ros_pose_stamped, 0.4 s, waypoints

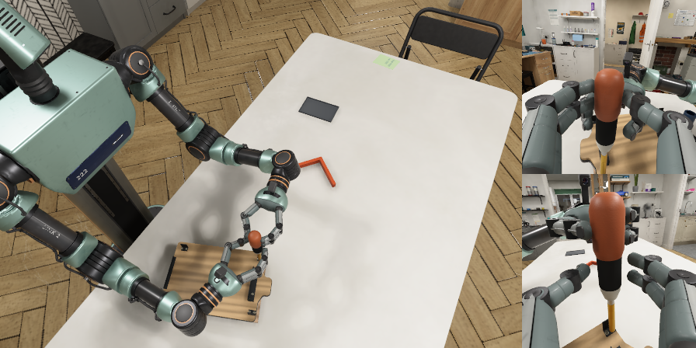R 603 17 218, 19 98 1, 98 -19 1, 44, tips 0 -31 145, 12 30 147, -12 30 147. L 604 30 265, 15 -99 -2, -99 -15 0, 27, tips 0 22 144, 12 -22 146, -12 -23 146. Base. Camera 833 -250 1088, -32 46 -83, 86 51 -5
right_pose: {position: {x: 0.6034, y: 0.0170, z: 0.2178}, orientation: {x: -0.543, y: -0.449, z: -0.550, w: 0.448}}
right_gripper: {position: 0.0436}
right_thumb: {thumb_x: 0.0000, thumb_y: -0.0311, thumb_z: 0.1451}
right_index: {index_x: 0.0115, index_y: 0.0296, index_z: 0.1470}
right_middle: {middle_x: -0.0115, middle_y: 0.0296, middle_z: 0.1467}
left_pose: {position: {x: 0.6037, y: 0.0302, z: 0.2646}, orientation: {x: 0.542, y: -0.463, z: 0.532, w: 0.457}}
left_gripper: {position: 0.0274}
left_thumb: {thumb_x: 0.0000, thumb_y: 0.0220, thumb_z: 0.1444}
left_index: {index_x: 0.0115, index_y: -0.0223, index_z: 0.1460}
left_middle: {middle_x: -0.0115, middle_y: -0.0227, middle_z: 0.1461}
base: {forward: 0.0000, left: 0.0000, turn_left: 0.000}

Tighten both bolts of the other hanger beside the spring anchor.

right_pose: {position: {x: 0.6033, y: 0.0170, z: 0.2179}, orientation: {x: -0.543, y: -0.449, z: -0.550, w: 0.448}}
right_gripper: {position: 0.0437}
right_thumb: {thumb_x: 0.0000, thumb_y: -0.0313, thumb_z: 0.1451}
right_index: {index_x: 0.0115, index_y: 0.0297, index_z: 0.1470}
left_pose: {position: {x: 0.6035, y: 0.0302, z: 0.2652}, orientation: {x: 0.542, y: -0.463, z: 0.532, w: 0.457}}
left_gripper: {position: 0.0122}
left_thumb: {thumb_x: 0.0000, thumb_y: -0.0087, thumb_z: 0.1285}
left_index: {index_x: 0.0115, index_y: 0.0028, index_z: 0.1359}
left_middle: {middle_x: -0.0115, middle_y: 0.0029, middle_z: 0.1356}
